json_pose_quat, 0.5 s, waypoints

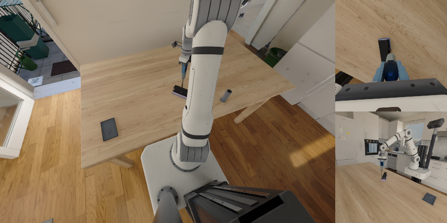R 548 -205 971, 0 -1 -100, 66 -75 0, 29. Base. Camera -13 126 1497, 48 -18 -86, -35 -94 0
{"arm": {"position": [0.548, -0.205, 0.971], "rotation": [0.004, 0.936, 0.353, -0.004], "gripper": 0.029}, "base": [0.000, 0.000, 0.000]}

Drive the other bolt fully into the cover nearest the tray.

{"arm": {"position": [0.543, -0.199, 0.972], "gripper": 0.000}}
